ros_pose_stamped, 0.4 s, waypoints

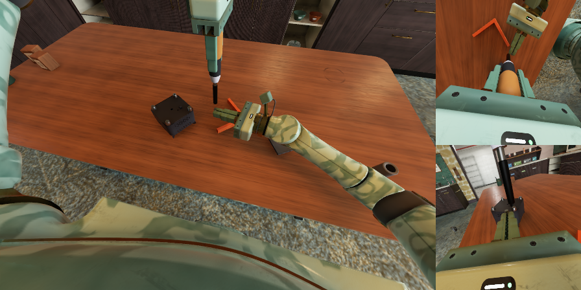R 488 93 131, 17 98 -9, 98 -17 1, 3. L 503 103 288, 0 0 -100, -100 0 0, 34. Base. Head 14 60. Camera 182 16 481, 48 12 -87, 24 -97 0
right_pose: {position: {x: 0.4881, y: 0.0933, z: 0.1313}, orientation: {x: -0.564, y: -0.476, z: -0.518, w: 0.432}}
right_gripper: {position: 0.0028}
left_pose: {position: {x: 0.5027, y: 0.1031, z: 0.2883}, orientation: {x: -0.706, y: 0.708, z: 0.000, w: 0.001}}
left_gripper: {position: 0.0340}
base: {forward: 0.0000, left: 0.0000, turn_left: 0.000}
head: {pan: 0.245, tilt: 1.052}

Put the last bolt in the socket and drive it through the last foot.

right_pose: {position: {x: 0.4879, y: 0.0933, z: 0.1315}, orientation: {x: -0.564, y: -0.476, z: -0.518, w: 0.432}}
right_gripper: {position: 0.0000}
left_pose: {position: {x: 0.4887, y: 0.1004, z: 0.2803}, orientation: {x: -0.706, y: 0.708, z: 0.000, w: 0.001}}
left_gripper: {position: 0.0004}
